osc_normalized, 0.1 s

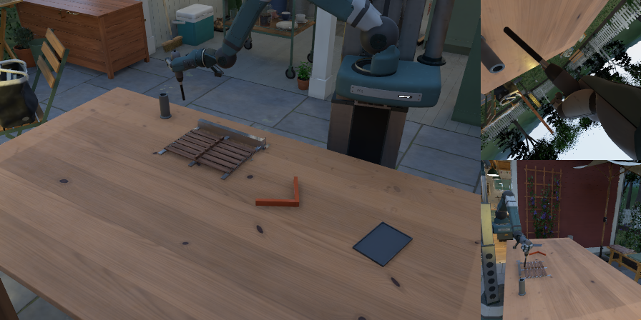R 54 -726 278, -56 -83 0, 81 -55 -20, 0, tips 35 63 103, 20 38 68, 6 35 70. Base. Camera 1469 41 880, -79 -28 -55, -32 95 -1

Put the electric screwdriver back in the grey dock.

[-0.099, -0.094, 0.004, 0.000, -0.046, -0.045, 1.00, 0.000, 0.000, 0.000, 0.000, 0.000, 0.000, 0.000, 0.000, 0.000, 0.000, 0.000, 0.000]
